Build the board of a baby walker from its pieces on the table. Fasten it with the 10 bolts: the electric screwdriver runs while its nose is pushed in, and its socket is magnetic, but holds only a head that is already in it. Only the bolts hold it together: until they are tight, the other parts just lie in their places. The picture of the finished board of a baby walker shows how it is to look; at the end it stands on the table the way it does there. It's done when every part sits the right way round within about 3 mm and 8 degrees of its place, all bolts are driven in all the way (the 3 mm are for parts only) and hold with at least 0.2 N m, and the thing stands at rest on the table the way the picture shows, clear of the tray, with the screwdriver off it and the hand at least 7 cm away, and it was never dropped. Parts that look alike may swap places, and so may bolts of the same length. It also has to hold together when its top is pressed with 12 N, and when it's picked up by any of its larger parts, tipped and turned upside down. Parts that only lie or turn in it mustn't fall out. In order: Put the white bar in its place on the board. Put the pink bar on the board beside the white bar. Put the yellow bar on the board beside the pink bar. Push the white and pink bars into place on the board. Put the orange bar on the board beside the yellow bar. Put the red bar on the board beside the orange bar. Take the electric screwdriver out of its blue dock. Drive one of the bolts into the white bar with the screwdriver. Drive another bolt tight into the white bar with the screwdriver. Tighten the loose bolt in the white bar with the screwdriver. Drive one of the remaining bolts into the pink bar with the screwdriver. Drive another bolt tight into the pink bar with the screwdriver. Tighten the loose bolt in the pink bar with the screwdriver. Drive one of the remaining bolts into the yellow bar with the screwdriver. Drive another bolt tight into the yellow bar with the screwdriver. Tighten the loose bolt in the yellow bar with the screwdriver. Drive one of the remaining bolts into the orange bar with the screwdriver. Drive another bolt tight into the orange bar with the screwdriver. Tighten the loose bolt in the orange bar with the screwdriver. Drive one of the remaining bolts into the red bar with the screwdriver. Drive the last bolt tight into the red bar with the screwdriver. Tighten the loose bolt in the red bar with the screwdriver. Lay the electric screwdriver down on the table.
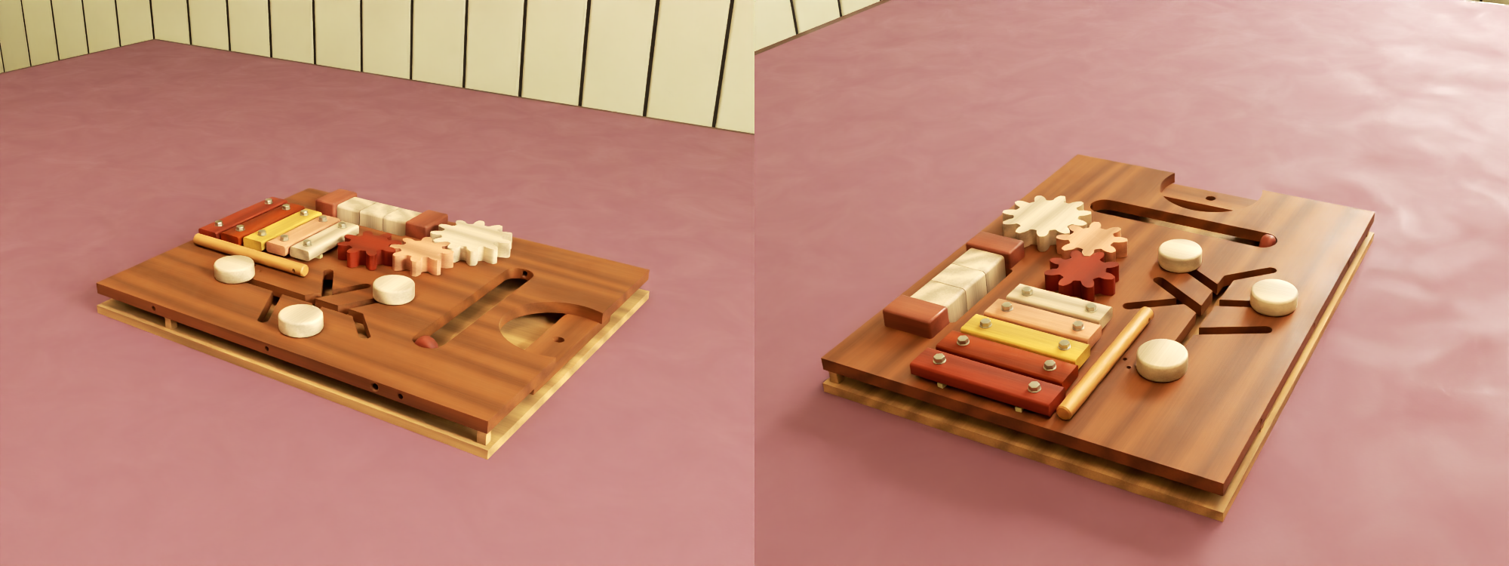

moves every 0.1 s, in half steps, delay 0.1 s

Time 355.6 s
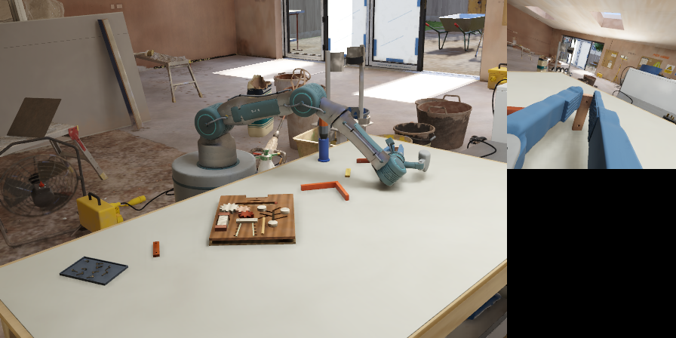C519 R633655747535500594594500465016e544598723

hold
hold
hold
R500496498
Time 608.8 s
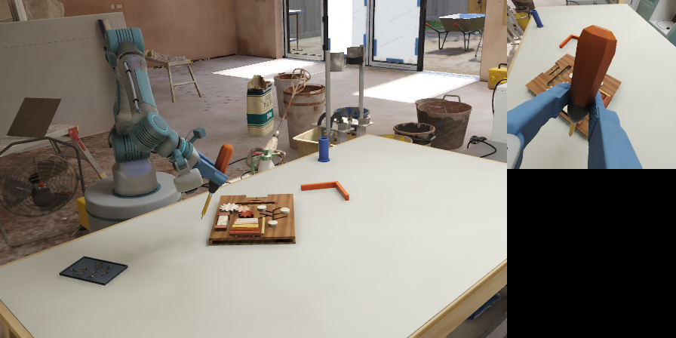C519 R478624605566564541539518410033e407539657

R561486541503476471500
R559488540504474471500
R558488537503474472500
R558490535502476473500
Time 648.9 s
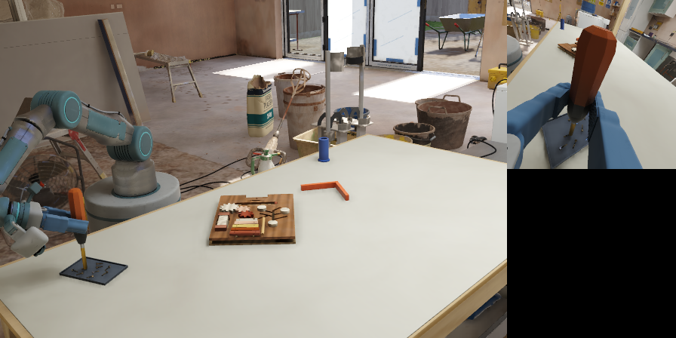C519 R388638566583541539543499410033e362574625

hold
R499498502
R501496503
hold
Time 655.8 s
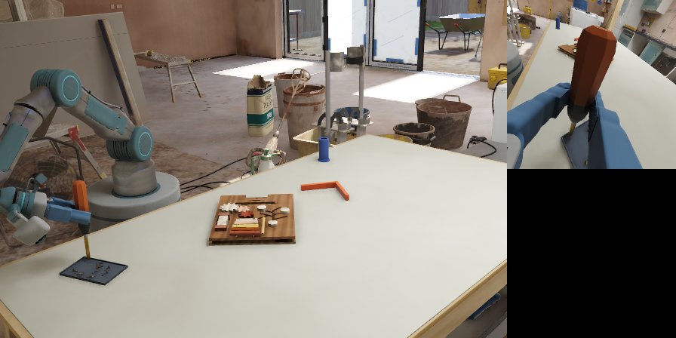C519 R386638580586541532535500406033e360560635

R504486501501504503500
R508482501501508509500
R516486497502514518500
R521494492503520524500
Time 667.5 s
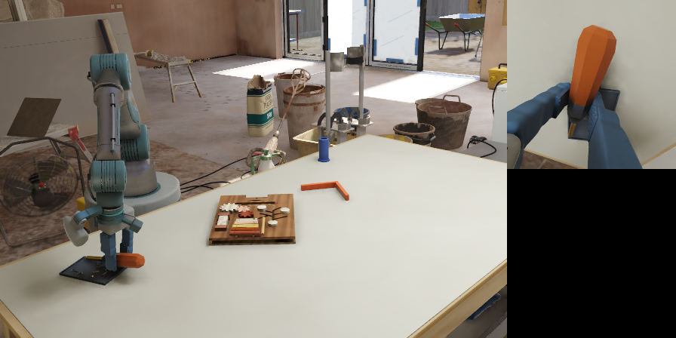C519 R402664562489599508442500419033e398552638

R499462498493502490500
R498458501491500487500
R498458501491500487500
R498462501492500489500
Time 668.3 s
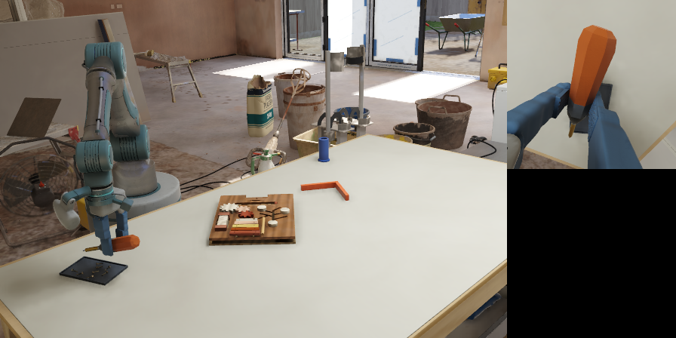C519 R402655561500600500442500419033e394545645

hold
hold
hold
hold
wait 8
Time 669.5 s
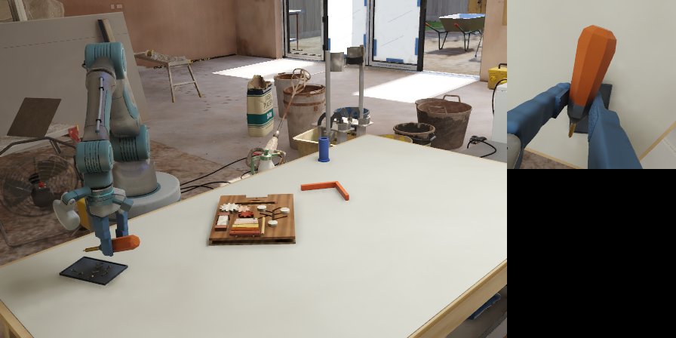C519 R402655561500600500442500419033e394545645

hold
hold
hold
hold
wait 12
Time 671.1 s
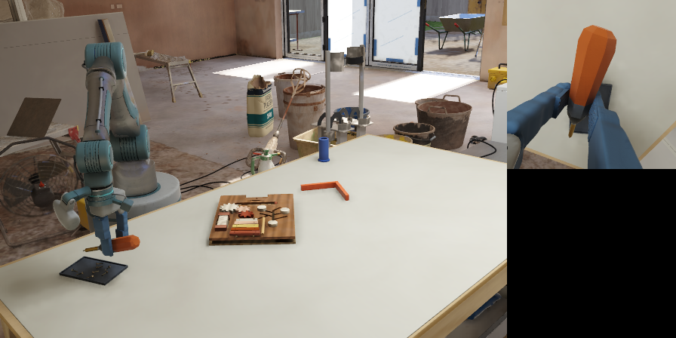C519 R402655561500600500442500419033e394545645

hold
hold
hold
hold
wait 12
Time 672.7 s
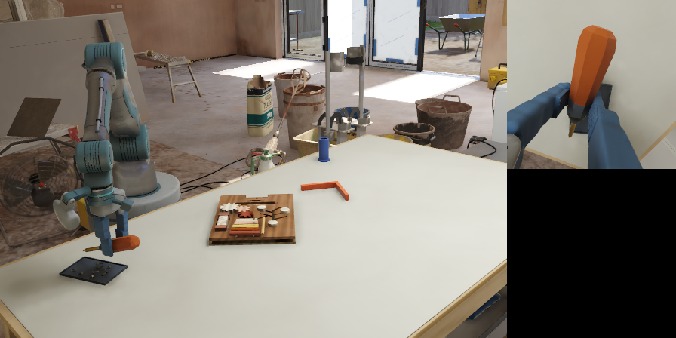C519 R402655561500600500442500419033e394545645

hold
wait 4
R505478506501496494500
R511456512500492490500
R532438524500486483500
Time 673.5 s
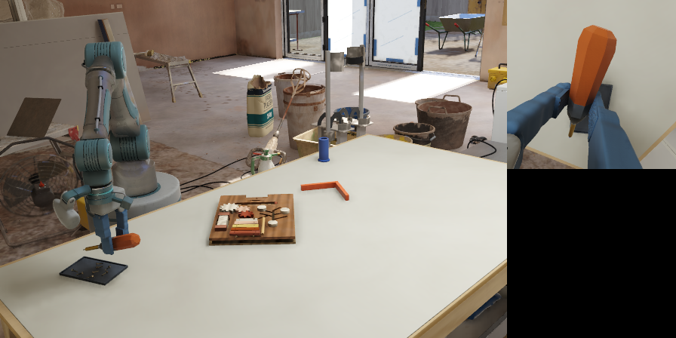C519 R403651562503600500444502417033e394544647

R556434537502480477500
R572440543502476473500
R577452547503474471500
R578464550503474472500
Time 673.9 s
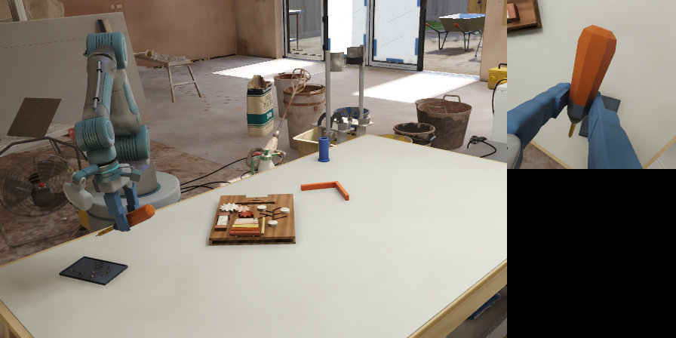C519 R415641569518598503457510410033e394539653

R580468551503474473500
R578472552503474472500
R576474552503476472500
R572474550504476471500
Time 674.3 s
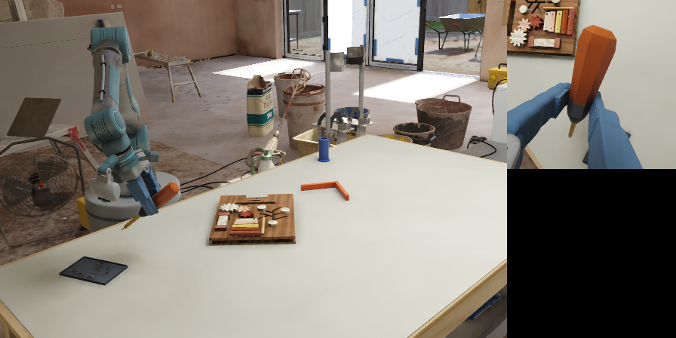C519 R433634580538592510480518404033e396536660

R571474549503474471500
R570476548503474471500
R569476550504476472500
R567476551503474472500
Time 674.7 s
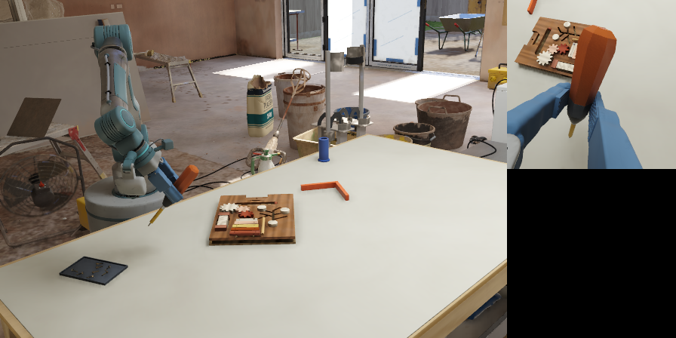C519 R448630590553582520503522402033e398535662

R565478550503474472500
R563480547504476472500
R561480546503476472500
R557482544503474472500
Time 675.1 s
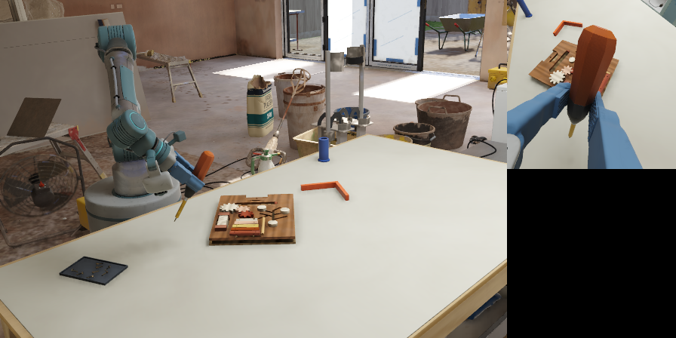C519 R460626599562572530522521405033e400535661

R558480545502474472500
R556482544503474472500
R555484543505474472500
R555486541505474472500
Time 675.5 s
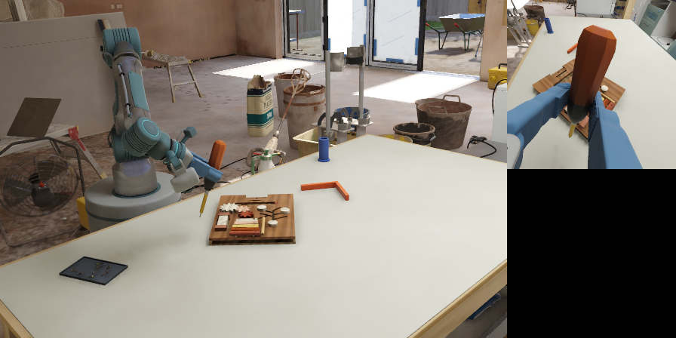C519 R474623609569556546546514413033e405538657

R554488540503476473500
R552488538502476474500
R549490536502476473500
R539498529504480476500
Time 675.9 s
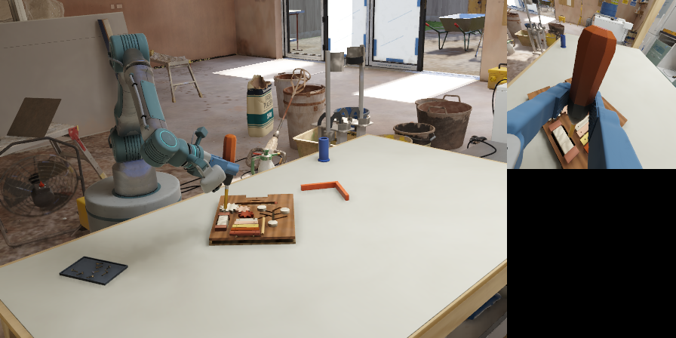C519 R484621615569544558562506421033e409541654

R526510522503484482500
R512512513502490489500
R503506506
R500502503
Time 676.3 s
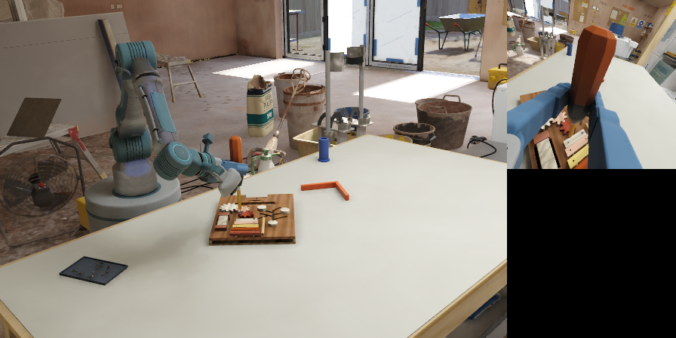C519 R489624619567535565570499428033e414546649

R499502501
R499504501
R499502501
R500502503
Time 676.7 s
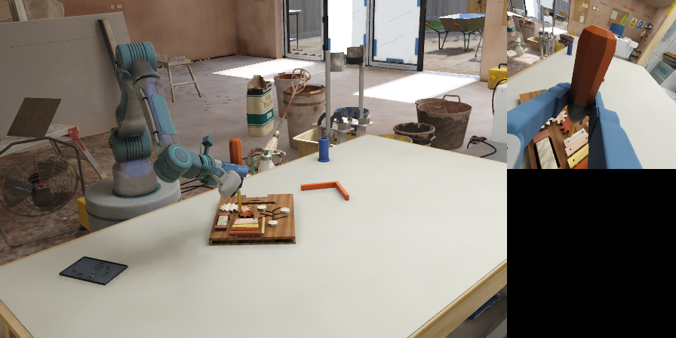C519 R489625619567535565570500428033e415547648

hold
R500500503
R499498501
R499498501
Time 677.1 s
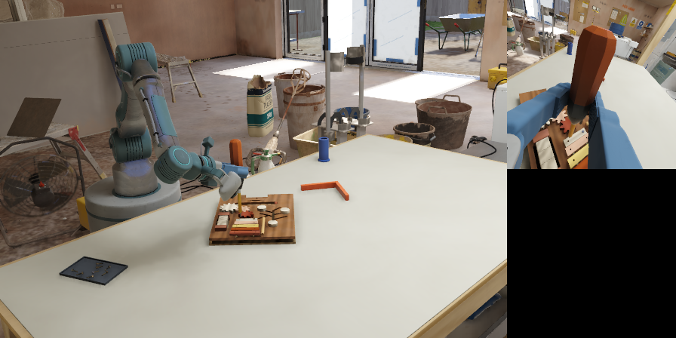C519 R489626619567535565570500428033e415547648

hold
hold
hold
hold
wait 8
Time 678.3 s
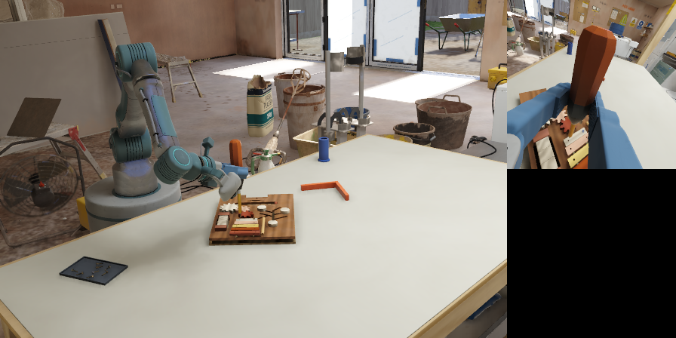C519 R489626619567535565570500428033e415547648

hold
hold
hold
hold
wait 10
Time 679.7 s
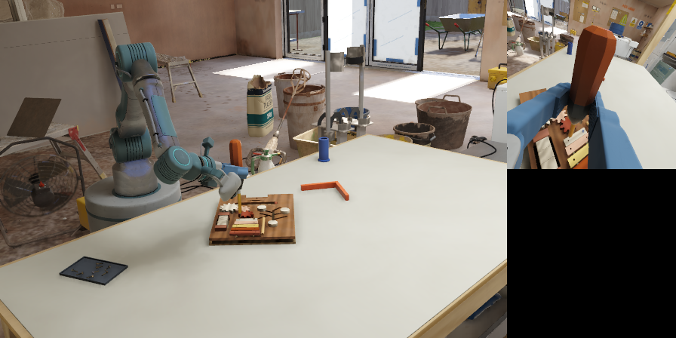C519 R489626619567535565570500428033e415547648

hold
hold
hold
hold
hold
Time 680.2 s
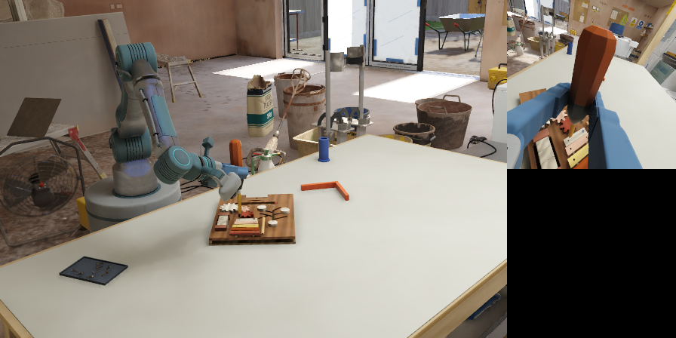C519 R489626619567535565570500428033e415547648

hold
hold
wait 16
R499498501
R497498500
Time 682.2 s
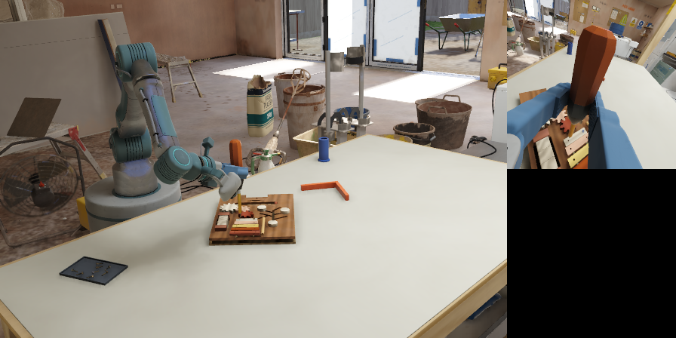C519 R489626619567535565570500428033e415547647

R496498499
R494500500
R494500500
R497500500
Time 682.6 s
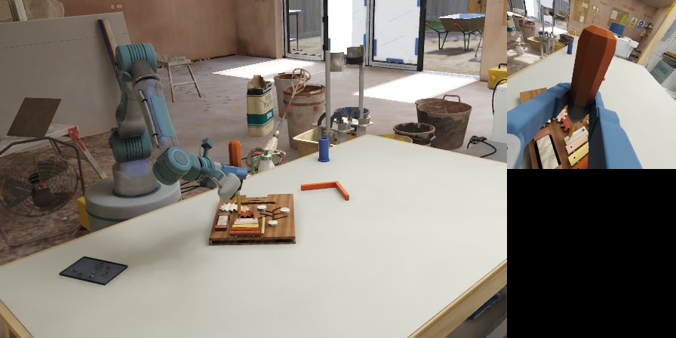C519 R488626618567535565570500428033e414548647

R499500501
R500500503
R500500503
hold
